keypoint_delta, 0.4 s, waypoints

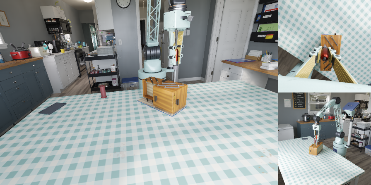R 201 138 766, 1 100 0, -81 1 -59, 27. Base. Camera 430, -2 39 92, 100 6 0

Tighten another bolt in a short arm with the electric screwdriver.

R499503501480501483523501514 B500500500
